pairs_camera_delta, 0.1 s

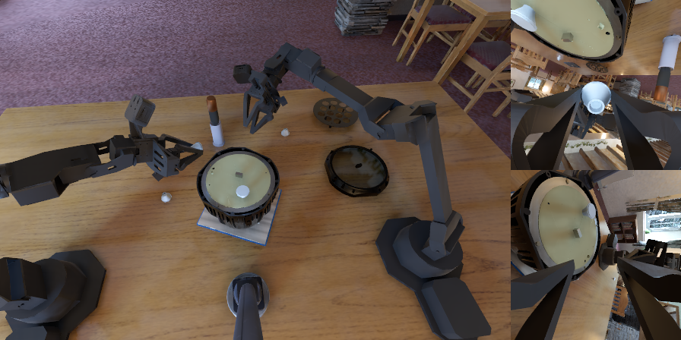R -15 -111 585, -47 88 -4, -31 -21 -93, 46. L -140 -49 543, 71 -16 68, -68 -41 61, 31. Head -6 54. Camera 659, 0 -59 -81

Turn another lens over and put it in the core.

R: position x=+14 y=-41 z=+15 rotation rx=-8.3 ry=-0.6 rz=+9.9 grip=+1 | L: position x=+32 y=-33 z=+11 rotation rx=+6.5 ry=+3.7 rz=-2.0 grip=-2
